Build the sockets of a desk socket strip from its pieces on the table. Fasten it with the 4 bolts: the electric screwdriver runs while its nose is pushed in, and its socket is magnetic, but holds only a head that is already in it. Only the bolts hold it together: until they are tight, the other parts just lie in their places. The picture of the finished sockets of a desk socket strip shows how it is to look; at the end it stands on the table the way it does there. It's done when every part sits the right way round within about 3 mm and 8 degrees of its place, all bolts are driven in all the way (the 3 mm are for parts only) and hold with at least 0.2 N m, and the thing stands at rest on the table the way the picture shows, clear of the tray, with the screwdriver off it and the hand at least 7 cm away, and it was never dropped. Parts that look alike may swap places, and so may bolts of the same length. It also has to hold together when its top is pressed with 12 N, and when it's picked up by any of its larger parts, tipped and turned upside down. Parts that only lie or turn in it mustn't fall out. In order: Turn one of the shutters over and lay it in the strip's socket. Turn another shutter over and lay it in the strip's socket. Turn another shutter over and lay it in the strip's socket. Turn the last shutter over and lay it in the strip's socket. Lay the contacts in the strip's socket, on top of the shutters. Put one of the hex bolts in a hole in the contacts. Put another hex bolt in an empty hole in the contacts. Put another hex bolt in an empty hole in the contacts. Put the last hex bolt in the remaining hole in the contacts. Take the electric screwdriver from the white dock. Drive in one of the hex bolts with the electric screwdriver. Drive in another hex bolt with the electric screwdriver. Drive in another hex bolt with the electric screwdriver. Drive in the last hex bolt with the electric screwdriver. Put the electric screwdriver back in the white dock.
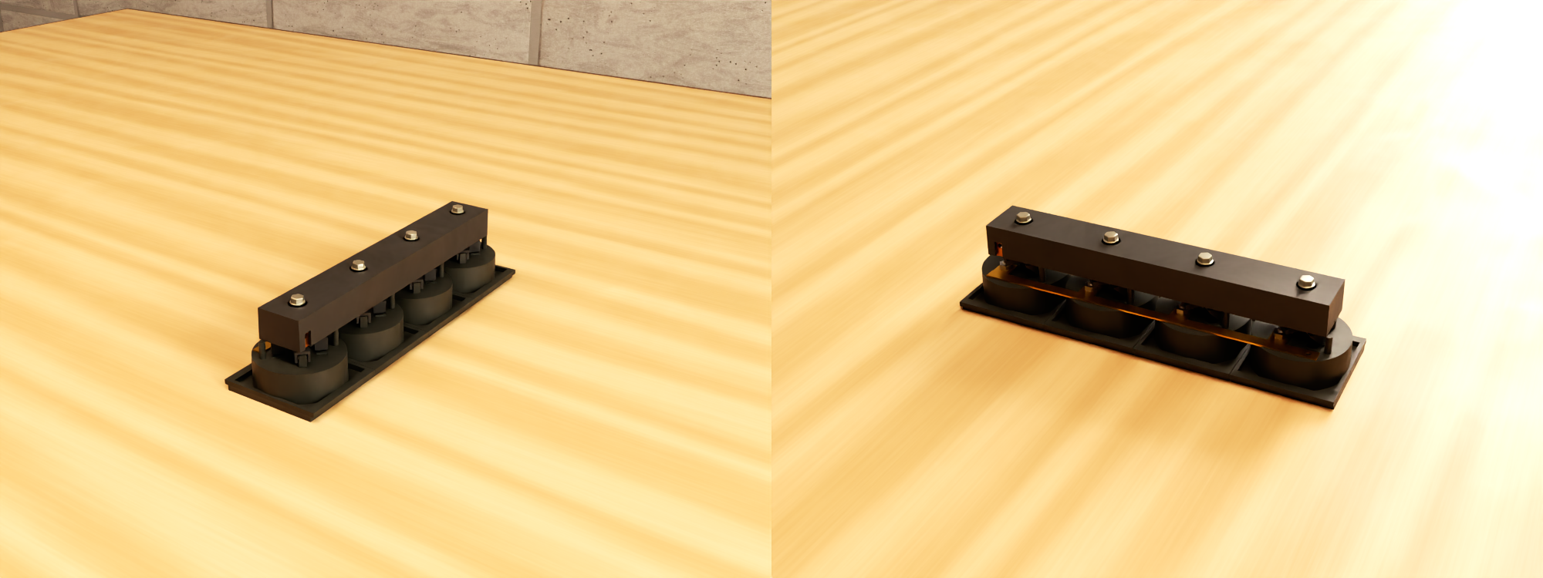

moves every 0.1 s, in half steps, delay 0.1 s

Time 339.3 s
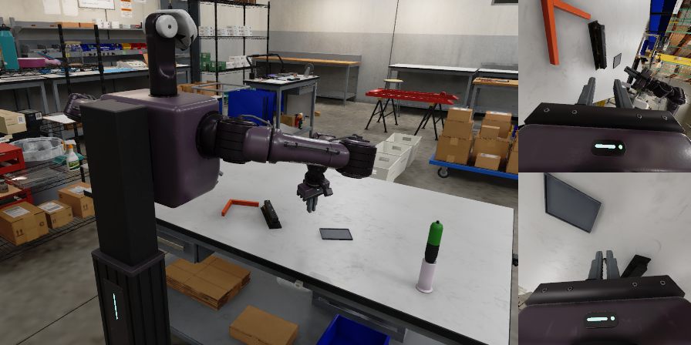C521 R552659564503595530416518450006e561577471 L466642599585550486550413493032e341571590

R467490500511434474500 Le503500503
R467492503511436474500
R467496503510436472500
R467500503510436469500
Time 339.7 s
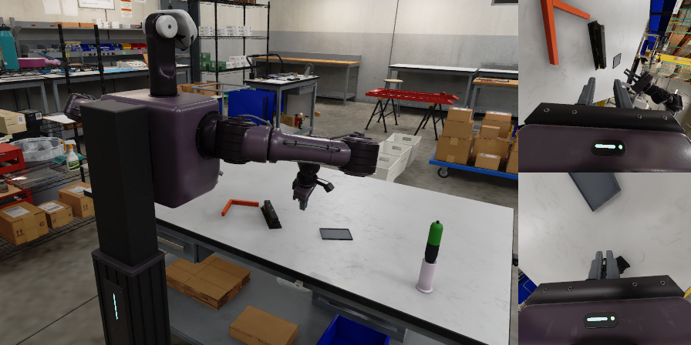C521 R545656564503592539456537418006e561574467 L466642599585550486549413493032e341571590

R469498504511436468500
R467500503510436466500
R466502501511438465500
R467504503510438464500
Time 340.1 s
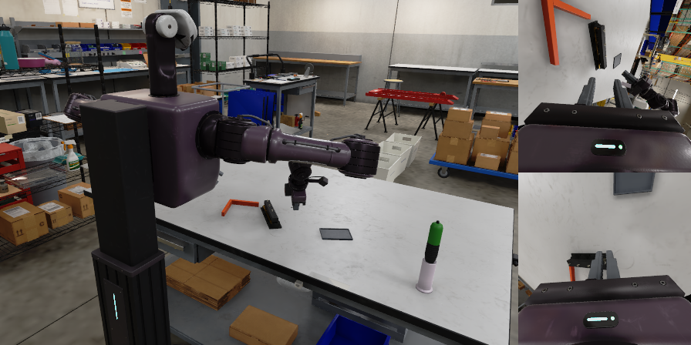C521 R538657565504588548509547412006e561575465 L466642599585550486550413493032e341571590

R469508502509440462500
R467508503510440461500
R467508503512442459500
R469508502510442458500
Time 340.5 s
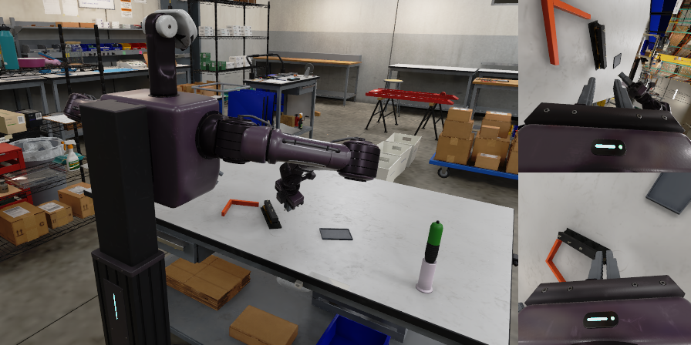C521 R530659567505582557565541436006e560576463 L466642599585550486550414493032e341571590

R467510500509444456500
R469512502509446456500e501504510
R472514505509452459500
R478514509507462469500
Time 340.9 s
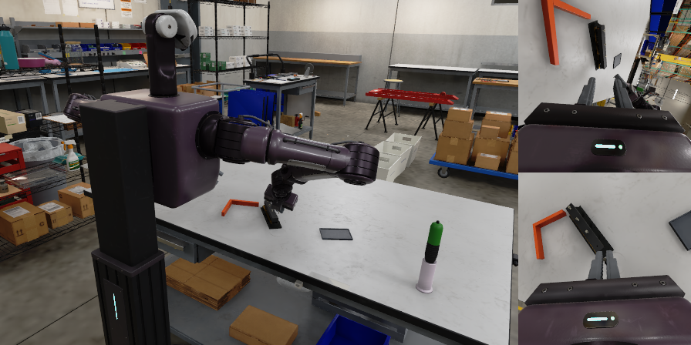C521 R524661567505577563592520468006e560578463 L466642599585550486550414493032e341572590

R483520511504474478500
R491520511503484486500
R497514508
R501508504501498499500
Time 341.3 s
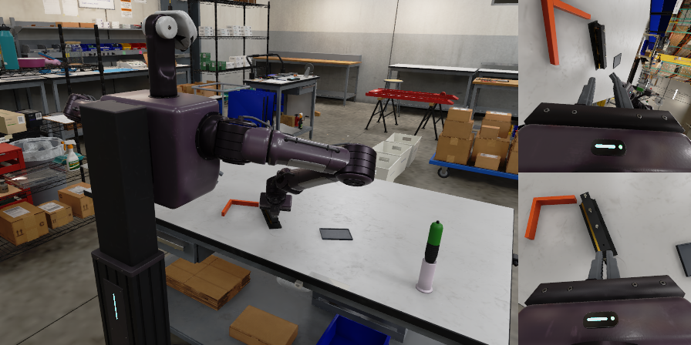C521 R520665570505574567599503489006e560580467 L466642599585550486550414493032e341572590

hold
hold
hold
hold
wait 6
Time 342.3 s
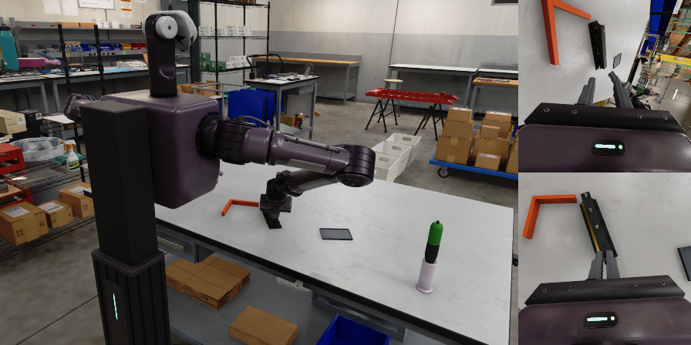C521 R520666571505573568599503490006e560581468 L466642599585550486550413493032e341572590

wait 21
R500500503
R500502511
R499504523
R502506531
R501508534
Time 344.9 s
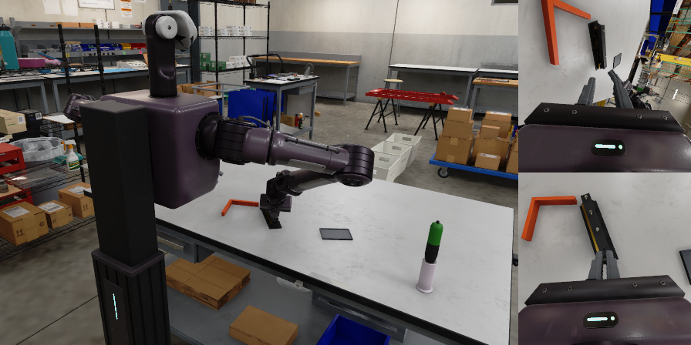C521 R520667575505573568599503490006e560582473 L466642599585550486550414493032e341572590

R500508530499500499500
R499506520
R500504508
R501504501
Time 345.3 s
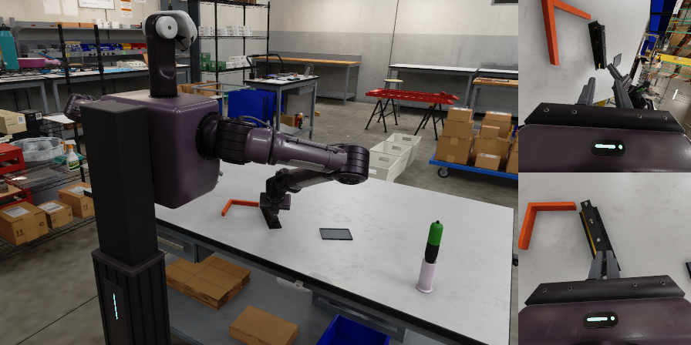C521 R520669581505574567599502490006e560583478 L466642599585550486550413493032e341572590

hold
hold
R499502499
hold
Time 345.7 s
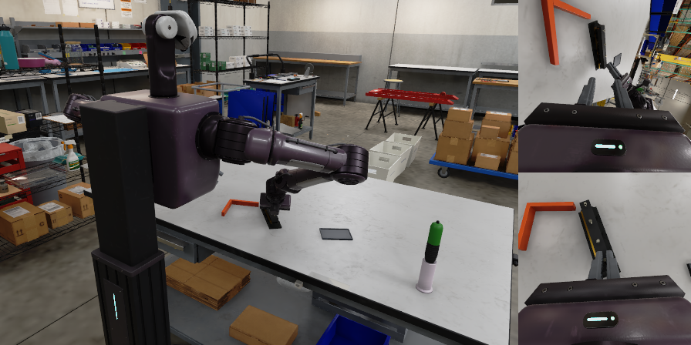C521 R521670581505574567599502490006e560583478 L466642599585550486550413493032e341572590

R501500499
R501500499
R499502499
R497502500
